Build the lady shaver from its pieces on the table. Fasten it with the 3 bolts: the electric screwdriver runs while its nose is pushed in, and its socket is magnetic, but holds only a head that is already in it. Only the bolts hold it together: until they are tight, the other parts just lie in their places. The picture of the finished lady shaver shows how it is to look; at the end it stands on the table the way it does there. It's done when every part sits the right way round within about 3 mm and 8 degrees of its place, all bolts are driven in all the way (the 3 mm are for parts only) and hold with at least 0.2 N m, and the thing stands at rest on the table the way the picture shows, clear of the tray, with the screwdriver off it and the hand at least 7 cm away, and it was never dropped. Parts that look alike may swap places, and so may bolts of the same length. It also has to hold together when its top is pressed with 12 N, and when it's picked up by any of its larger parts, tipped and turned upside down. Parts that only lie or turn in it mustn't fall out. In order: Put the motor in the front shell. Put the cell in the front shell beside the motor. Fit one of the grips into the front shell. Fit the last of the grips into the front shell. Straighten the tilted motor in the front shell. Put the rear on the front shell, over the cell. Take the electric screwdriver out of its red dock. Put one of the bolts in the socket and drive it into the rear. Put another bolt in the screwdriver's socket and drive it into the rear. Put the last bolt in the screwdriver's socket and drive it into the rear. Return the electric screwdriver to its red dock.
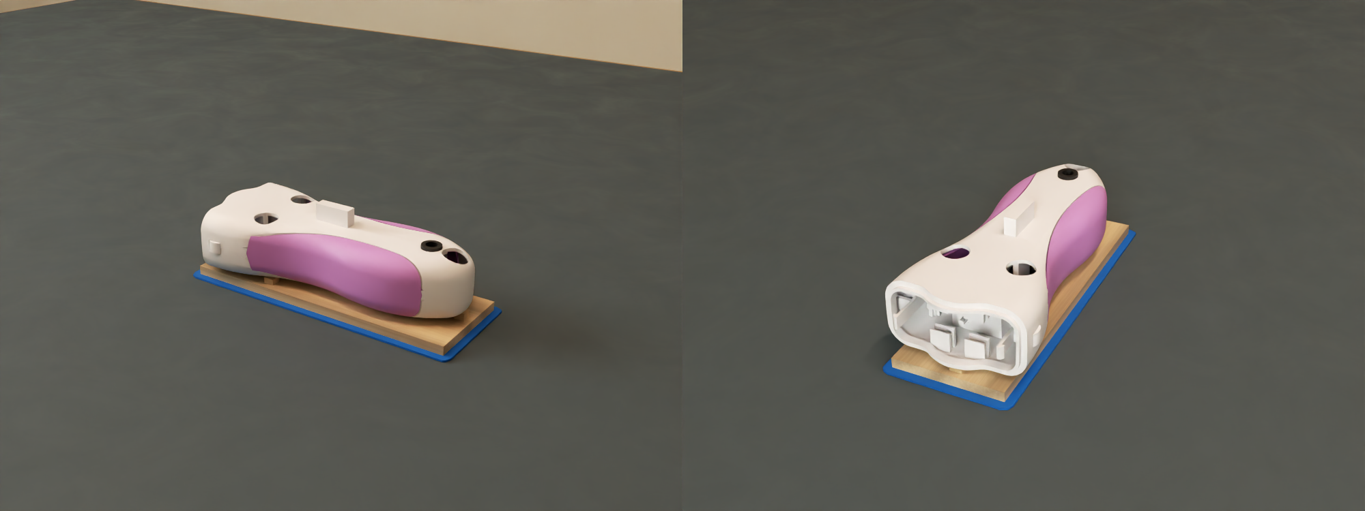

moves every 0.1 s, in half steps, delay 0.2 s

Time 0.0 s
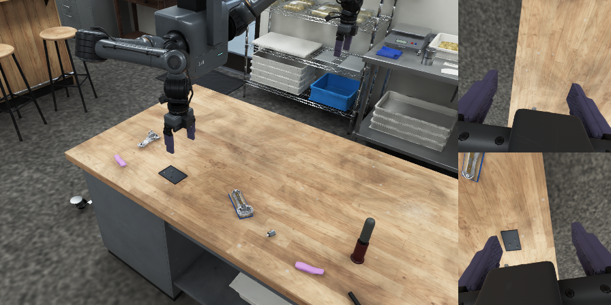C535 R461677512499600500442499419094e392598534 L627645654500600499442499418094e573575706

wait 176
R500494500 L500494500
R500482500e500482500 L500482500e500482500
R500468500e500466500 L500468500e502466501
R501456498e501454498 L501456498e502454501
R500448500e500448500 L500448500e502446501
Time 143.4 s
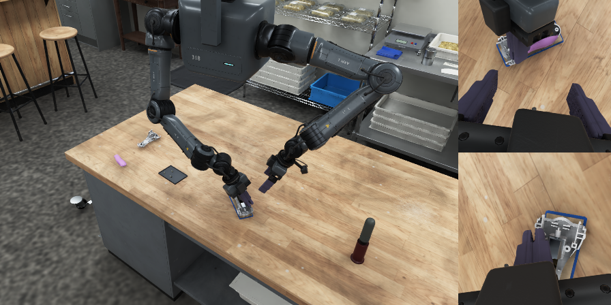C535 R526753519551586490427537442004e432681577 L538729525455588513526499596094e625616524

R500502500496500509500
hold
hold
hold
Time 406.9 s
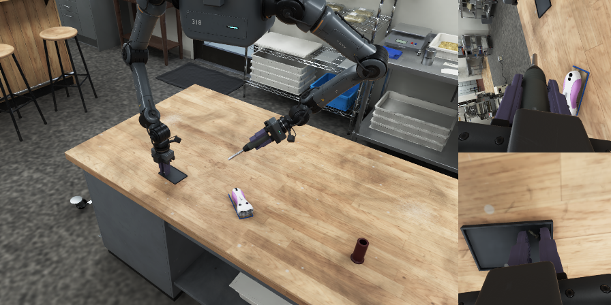C535 R430762575502600504416499555016e400641628 L526709562418553479553585506032e622613549

R500502500500500500497
hold
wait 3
R500502500500500500497
hold
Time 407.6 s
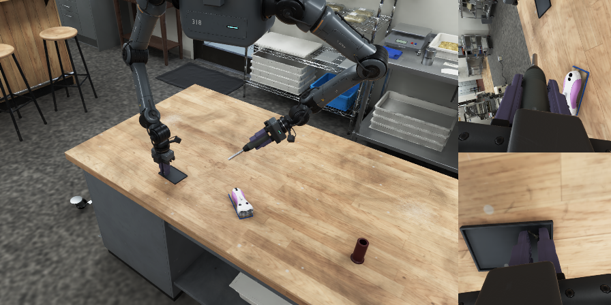C535 R430762575502600503416500555013e400641628 L526709562418553479553585506032e622613549

R500502500500500500497
hold
R500502500500500500497
hold
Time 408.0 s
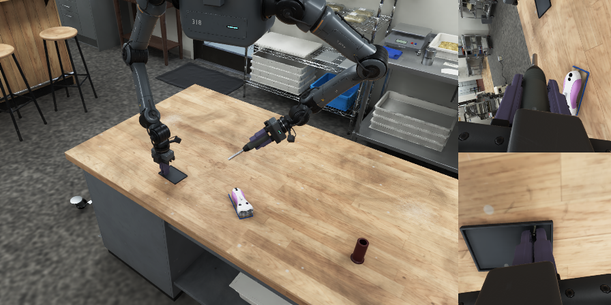C535 R430762575502600503416500555007e400641628 L526709562418553479553585506032e622613549

hold
R500502500500500500507
hold
hold
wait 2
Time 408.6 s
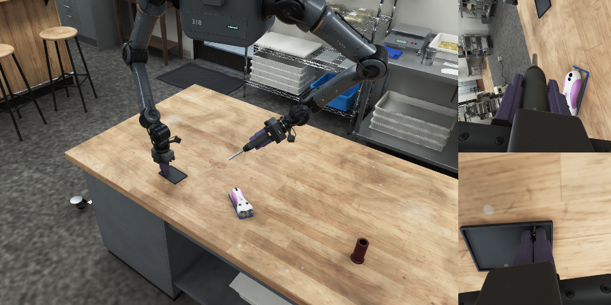C535 R430762575502600503416500554006e400641628 L526709562418553479553585506032e622613549

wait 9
R502494501
R503486502
R511486508
R521492515
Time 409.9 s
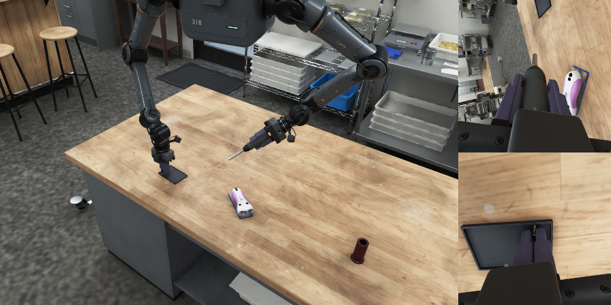C535 R430761575502600503416500555006e400641629 L526709562418553479553585506032e622613549

R521500512
R514506508
R505510503
R502512501501500498515
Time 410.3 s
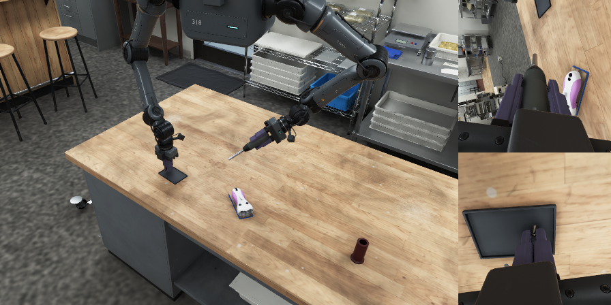C535 R434760578502600503416500554006e400640631 L526709562418553479553585506032e622613549

R501508498501500498509
R501502498
hold
R500500500499500502497
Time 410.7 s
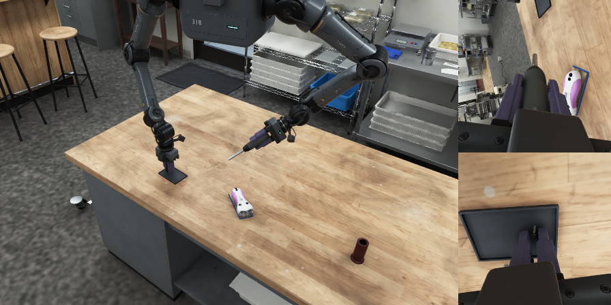C535 R435762578502600504416500554019e402641630 L526709562418553479553585506032e622613549

hold
hold
R500492500500496500500
R500484500500492500504
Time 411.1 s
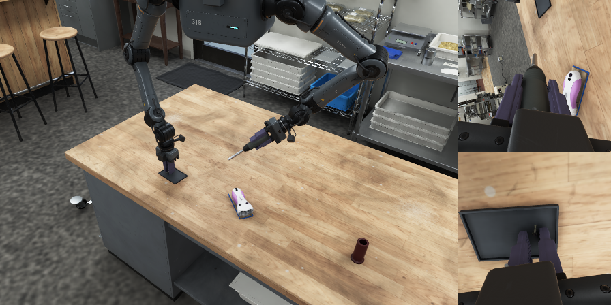C535 R435762578502600503416500555015e402641630 L526709562418553479553585506032e622613549

R498484499500484500500
R501490496497476500500
R497494493496470499500
R497496493496466499500
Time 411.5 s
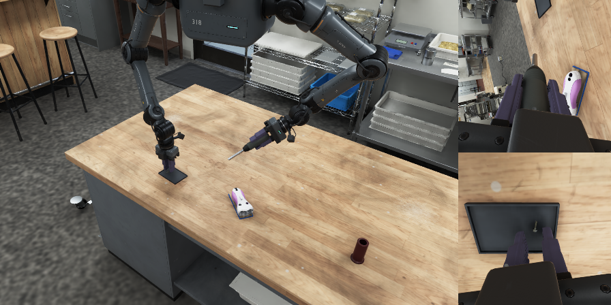C535 R435759578501600503411500546022e400640630 L526709562418553479553585506032e622613549

R499496492496466502500
R500496493496466502500
R500498493497466500500
R497498493497466500500
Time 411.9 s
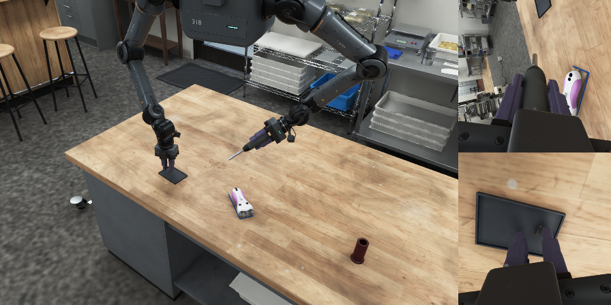C535 R434758576500600500403500522022e396639628 L526709562418553479553585506032e622613549

R499498494497466500500
R501498496497468500500e481494482
R502498494496472499500
R501498496497478500500
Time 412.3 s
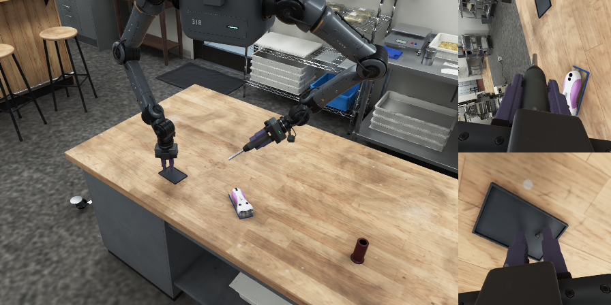C535 R434757575500600498400500496022e392638625 L526709562418553479553585506032e622613549

R501500498499484502500
R500500497498490499500
R500500497498496499500
hold
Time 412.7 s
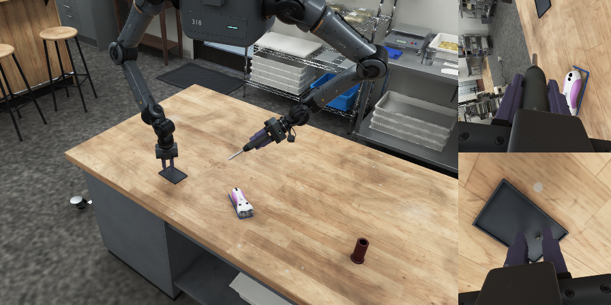C535 R435757574500600496402499480022e390637622 L526709562418553479553585506032e623613549

hold
R500500500
hold
hold
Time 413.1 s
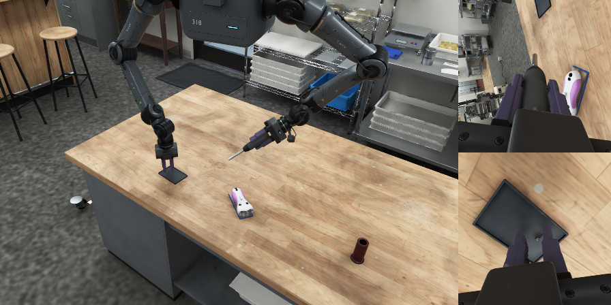C535 R435757573501600495402500480022e389637622 L526709562418553479553585506032e623613549

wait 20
R500498500500502500500
R500494503501514498500
R499488504504528498500
R500482507505544496500
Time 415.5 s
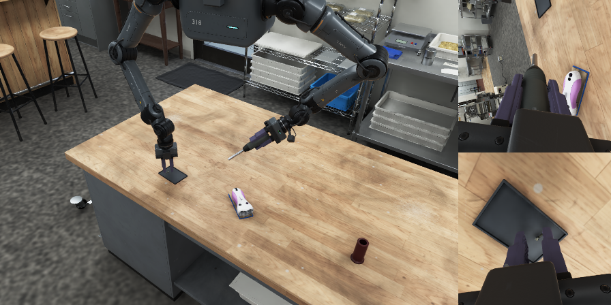C535 R435757573501600495402500482022e389637622 L526709562418553479553585506032e623613549

R500476507505558496500
R500474507505564496500
R501474506507564497500
R499474504506564499500e518498530
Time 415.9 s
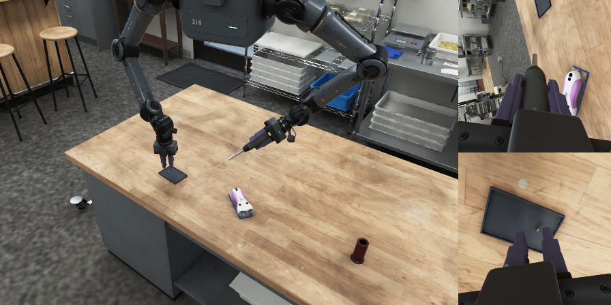C535 R434752575502600498402503519022e391636628 L526709562418553479553585506032e623613549

R499476504506564499500
R498484506506562502500
R501498506506554502500
R500524500502534501500
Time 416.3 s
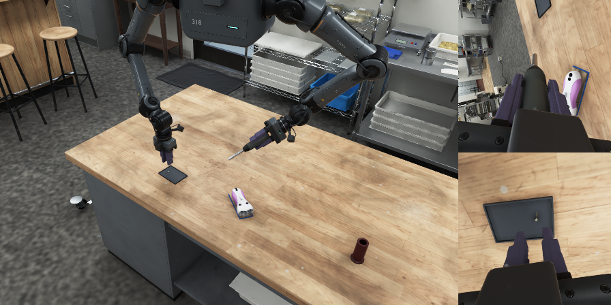C535 R434747576503600502423502564022e395635635 L526709562418553479553585506032e622613549

R498548499500514500500
R498550499
R500538500
R500520500
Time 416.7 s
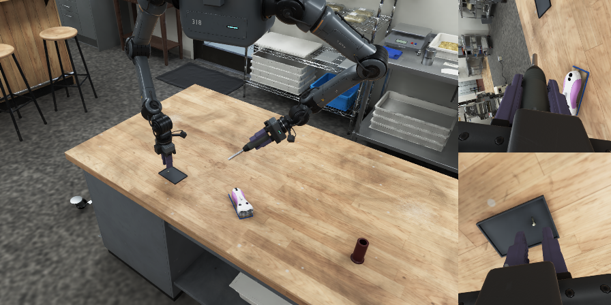C535 R433753577503600503439500579022e402638637 L526709562418553479553585506032e622613549

hold
hold
hold
hold
hold
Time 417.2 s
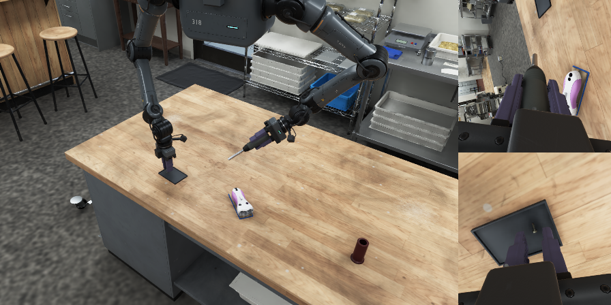C535 R433757577503600503439500579022e403640635 L526709562418553479553585506032e622613549

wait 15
R500500500500498500497
R502502501502494501500
R503504502502490501500
R504506501500490500500
R502506501500490500497e490500490
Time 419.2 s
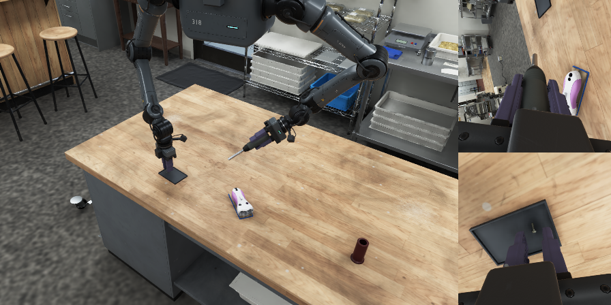C535 R434757577503600503436499577021e403640634 L526709562418553479553585506032e622613549

R500502500
R500500500500498500497
R502506501
R502512501500500500497
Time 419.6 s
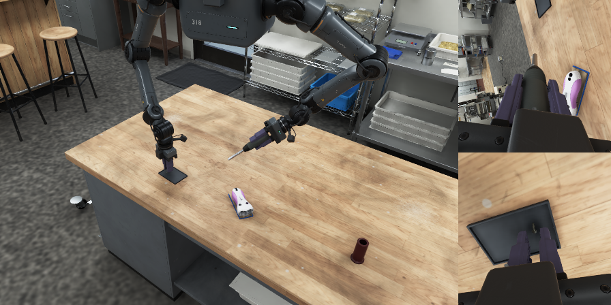C535 R434758577502600503432499573013e402640633 L526709562418553479553585506032e623613549

R501512498
R500512500
R500510500
R501508498
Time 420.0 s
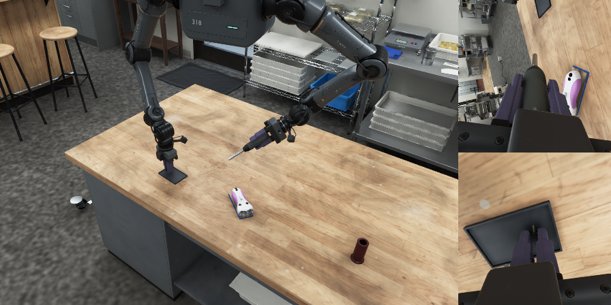C535 R434760577502600504432499573010e403641632 L526709562418553479553585506032e623613549

hold
hold
R500500500500500500497
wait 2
R500500500500500500507
